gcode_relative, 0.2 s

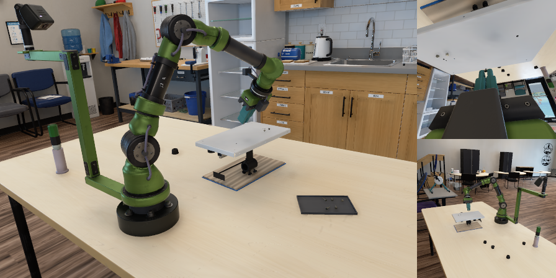R 408 -46 961, 12 58 -80, -99 17 -3, 6. Camera -481 -666 1258, 71 63 -32, 65 -76 -6

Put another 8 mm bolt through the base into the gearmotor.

G91 G1 X38.2 Y1.5 Z-1.7 A-10.6 B1.9 C-0.9 S3.6
